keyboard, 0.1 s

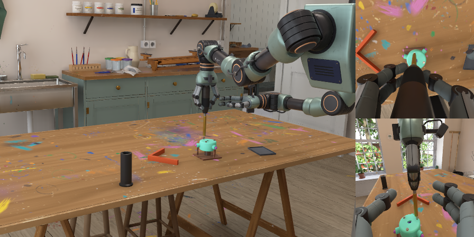R 213 335 1887, -95 1 -32, -32 -1 95, 59, tips 0 -39 146, 12 37 147, -12 37 147. L 125 341 1855, 0 100 1, 95 -1 33, 22, tips 0 19 145, 12 -20 147, -12 -19 146. Base. Camera 553, 1 21 98, 100 -3 0

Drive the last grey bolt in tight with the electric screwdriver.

L> x15
